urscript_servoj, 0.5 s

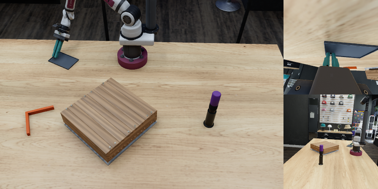R joints 112 54 104 60 54 17, 4 -443 22, 62 -33 -72, 47 88 0, 6. Camera 1241 123 1080, -67 -4 -74, -5 100 -1
servoj([1.9510, 0.9357, 1.8176, 1.0427, 0.9484, 0.2939])
rq_move(235)

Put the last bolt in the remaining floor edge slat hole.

servoj([1.8996, 0.7726, 1.8309, 0.5652, 1.1691, 0.5357])
rq_move(254)
